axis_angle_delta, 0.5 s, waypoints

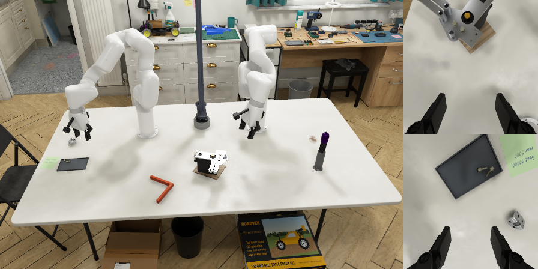R 220 -657 880, 5 -2 -100, -50 -87 -1, 66. L 366 205 956, 10 -28 -96, -94 -34 0, 80. Camera 1769 -90 1938, -82 4 -58, 6 100 -2

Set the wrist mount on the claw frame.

right position: -7.7 -7.0 -2.5; rotation: 0.05 0.04 -1.00 33.8
left position: 0.0 0.0 0.0
